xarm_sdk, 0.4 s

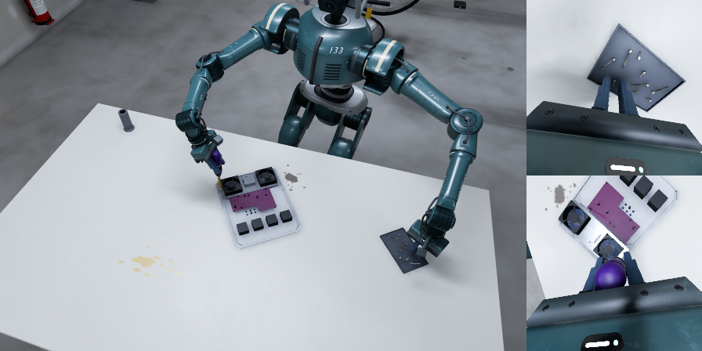R 580 -105 157, -13 39 -91, 95 30 0, 32. L 410 589 27, 0 0 -100, -22 -98 0, 16. Base. Camera 1160 492 1136, -51 -36 -78, -58 82 0
right.set_servo_cartesian([579.6, -104.9, 157.5, -179.9, -24.1, 107.7])
right.set_gripper_position(249)
left.set_servo_cartesian([409.5, 589.2, 27.0, -179.8, 0.2, -12.8])
left.set_gripper_position(120)
base.move(0.0, 0.0, 0.0)

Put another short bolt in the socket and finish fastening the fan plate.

right.set_servo_cartesian([579.8, -104.9, 156.5, -179.9, -24.2, 107.7])
right.set_gripper_position(0)
left.set_servo_cartesian([409.6, 589.1, 22.2, -179.8, 0.2, -12.9])
